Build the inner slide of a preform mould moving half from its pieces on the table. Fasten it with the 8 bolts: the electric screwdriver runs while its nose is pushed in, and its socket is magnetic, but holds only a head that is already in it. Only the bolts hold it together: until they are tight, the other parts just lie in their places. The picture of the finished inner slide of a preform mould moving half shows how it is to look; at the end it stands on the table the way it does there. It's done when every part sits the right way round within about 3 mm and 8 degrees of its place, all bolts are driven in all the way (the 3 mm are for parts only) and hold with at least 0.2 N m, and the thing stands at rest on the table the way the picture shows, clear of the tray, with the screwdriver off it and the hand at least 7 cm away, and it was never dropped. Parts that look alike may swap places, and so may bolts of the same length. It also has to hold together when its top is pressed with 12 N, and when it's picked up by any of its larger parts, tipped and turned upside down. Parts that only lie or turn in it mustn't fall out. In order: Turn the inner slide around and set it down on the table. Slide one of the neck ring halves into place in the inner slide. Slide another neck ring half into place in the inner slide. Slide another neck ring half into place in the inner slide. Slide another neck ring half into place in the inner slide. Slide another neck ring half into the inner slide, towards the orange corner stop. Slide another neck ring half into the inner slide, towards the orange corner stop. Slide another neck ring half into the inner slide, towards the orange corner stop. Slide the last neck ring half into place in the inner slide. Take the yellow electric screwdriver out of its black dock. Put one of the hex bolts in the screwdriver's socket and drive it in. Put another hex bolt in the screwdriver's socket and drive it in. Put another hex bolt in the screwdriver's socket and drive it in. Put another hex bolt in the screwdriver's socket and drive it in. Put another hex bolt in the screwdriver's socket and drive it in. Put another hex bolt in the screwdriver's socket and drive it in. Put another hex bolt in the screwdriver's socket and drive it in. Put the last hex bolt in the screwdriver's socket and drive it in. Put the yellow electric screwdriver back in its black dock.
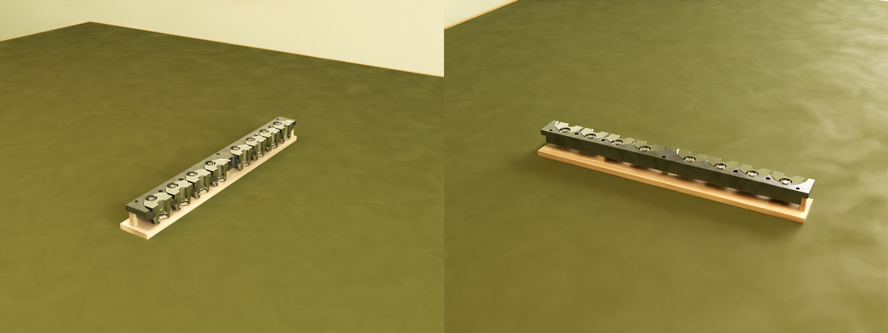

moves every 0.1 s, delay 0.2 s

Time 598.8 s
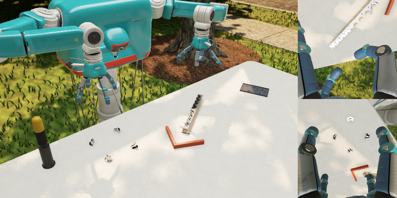C532 R454618450501600499579500561126t500427623i572500623m500572623r428500623e388563421 L556618516500600500461500408037t500525611i595500610m500475611r404500609e587578581

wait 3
R499498501 L499498499500501500500 B500500496
R496498500500501500500 L498498497 B500500490
R492498500500502500500 L497498493500502500500 B500500482
R489498501500503500500 L495498490500503500500 B500499475
R488498501500503500500 L494499489500503500500 B500499469
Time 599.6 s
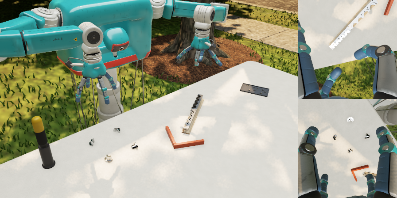C532 R452618450500600500580500559126t500427623i572500623m500572623r428500623e383563423 L556618513500600500459500409037t500525611i595500610m500475611r404500609e587578575

R488499500500503500500 L494499489500503500500 B500498462
R488499499500503500500 L493499489500503500500 B500496456
R488499499500503500500 L493499489499503500500 B500495452
R489499500500502500500 L493498490499503500500 B500494447
R490498501500502500500 L492498491500502500500 B500492442
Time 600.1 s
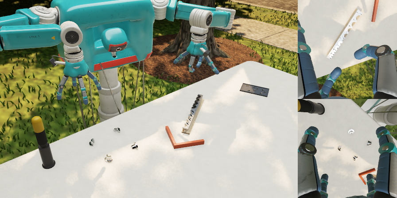C532 R433618452500600499590500543126t500427623i572500623m500572623r428500623e361561437 L547618494500600500442500418037t500525611i595500610m500475611r404500609e589579549

R489498501500502500500e488493507 L491498491500502500500 B500490437
R488499501500502500500 L491499492500502500500 B501488433
R489499502500502500500 L491499494500502500500 B501486430
R490499502500502500500 L490499495500502500500 B502483428
R491498502500502500500 L490498495 B502481423
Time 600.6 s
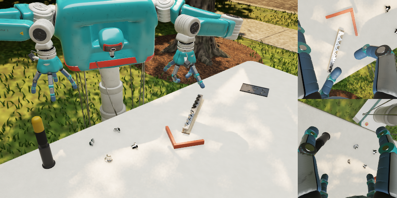C532 R408618460500600499599500517126t500427623i572500623m500572623r428500623e334559467 L529618469500600500422499437037t500525611i595500610m500475611r404500609e583579511

R490498503500502500500 L489498495500502500500 B503479419
R491499503 L491499497 B504476420
R492499501 L493499499 B504474423
R495499499 L497498502 B504471428
R498498498500499500500 L500498503499499500500 B504469429
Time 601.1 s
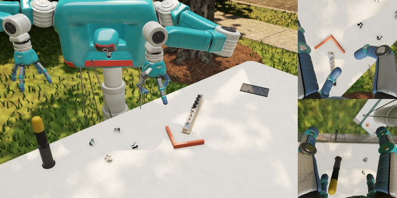C532 R380618480500600499599500483126t500427623i572500623m500572623r428500623e314557513 L497618447500600500406500467037t500525611i595500610m500475611r404500609e562580467

R497498499 L498499503 B504466429
R495499499500499500500 L496499502500499500500 B503464434
R497499499 L498498503500499500500 B502461438
R498498498500499500500 L501498504500498500500 B502459441
R497498497500498500500 L501499503 B502456443
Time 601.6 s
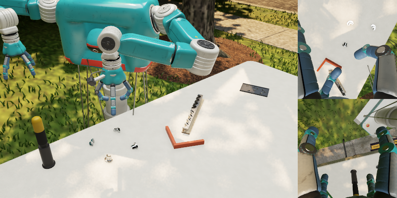C532 R361618505500600499587500451126t500427623i572500623m500572623r428500623e312557557 L461618436499600500400499500037t500525611i595500610m500475611r404500609e532580434

R496499498 L500499503500499500500 B502454446
R497499499500499500500 L500498503500499500500 B501452450
R498498498500498501500 L502498503500498500500 B500449454
R497498497500498501500 L504498503500498500500 B500447460
R497499496500498500500 L504499502500498500500 B500444465
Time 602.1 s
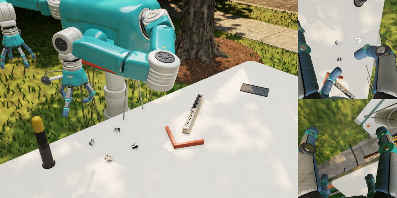C532 R353618524500600500574500433126t500427623i572500623m500572623r428500623e321557591 L435618436500600500403500522037t500525611i595500610m500475611r404500609e500580413

R497499496500498500500 L504499501500498500500 B499443469
R498499495500498500500 L505499501500498500500 B499441474
R498498495500497500500 L506498501500498500500 B498439479
R498498495500497500500 L506498501500497500500 B497438485
R498498494500498500500 L507499500500497500500 B497436490
